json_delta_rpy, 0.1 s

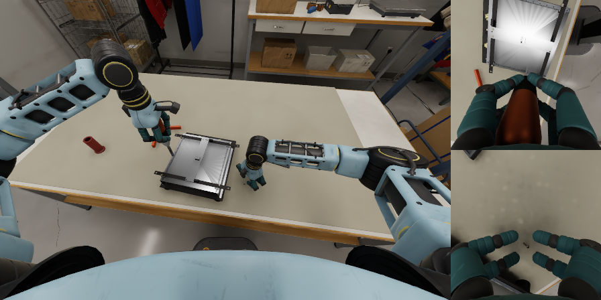R 394 -103 21, -1 0 -100, -85 -53 1, 18, tips 19 -17 109, 19 17 109, -19 17 109, -19 -17 109. L 433 201 266, 7 -3 -100, -100 0 -7, 4, tips 21 10 128, 19 -10 129, -19 -2 129, -19 8 130. Base. Head 0 55. Camera 126 1 628, 57 0 -82, 0 -100 0

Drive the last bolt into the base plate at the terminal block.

{"right": {"position": {"x": -0.4, "y": 0.2, "z": -1.1}, "rotation": {"roll": -0.1, "pitch": 0.2, "yaw": 0.1}}, "left": {"grip": 0.00}}
